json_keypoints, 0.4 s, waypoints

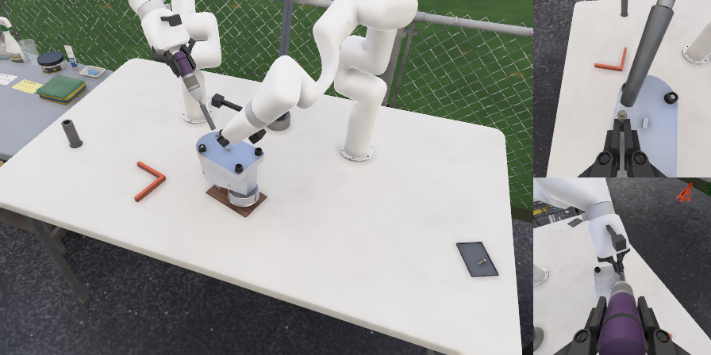R 388 -150 441, 39 67 -64, 87 -50 0, 37. L 459 -3 277, -6 -66 -75, -100 9 0, 4. Camera 1255 409 1010, -66 -24 -71, -34 94 0
{"right": {"points": [341.6, -230.4, 517.3, 363.3, -136.3, 440.6, 412.4, -164.6, 440.7]}, "left": {"points": [465.6, 76.7, 366.8, 446.6, -1.5, 277.0, 470.4, -3.6, 277.0]}}

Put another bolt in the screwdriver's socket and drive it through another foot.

{"right": {"points": [341.4, -230.9, 518.0, 379.1, -145.8, 441.7, 396.5, -155.8, 441.7]}, "left": {"points": [464.4, 70.8, 379.8, 447.3, -7.5, 289.9, 467.2, -9.3, 289.9]}}
